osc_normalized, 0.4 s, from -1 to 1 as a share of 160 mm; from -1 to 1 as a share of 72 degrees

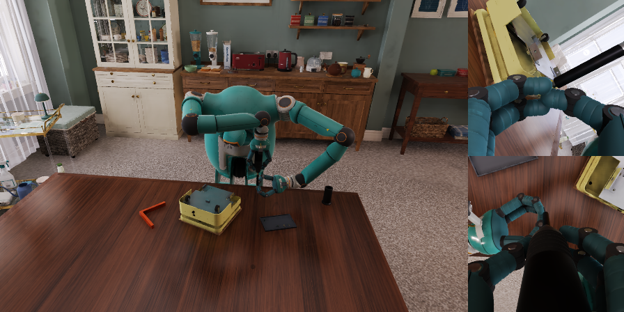R 290 111 224, -2 -2 -100, 9 -100 2, 22, tips 0 -20 146, 12 21 146, -12 17 147. L 291 106 109, 34 -94 -1, -53 -20 83, 0, tips 0 4 129, 12 -3 130, -12 -3 130. Base. Camera 1551 108 922, -89 -8 -46, -9 100 1

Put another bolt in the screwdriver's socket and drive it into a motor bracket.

[-0.001, -0.008, -0.003, -0.002, -0.006, 0.492, 0.90, 0.000, 0.000, 0.000, 0.000, 0.000, 0.000, 0.000, 0.000, 0.000, 0.002, -0.002, 0.010, 0.000, 0.000, 0.000, 1.00, 0.000, 0.000, 0.000, 0.000, 0.000, 0.000, 0.000, 0.000, 0.000, 0.000, 0.000, 0.000]
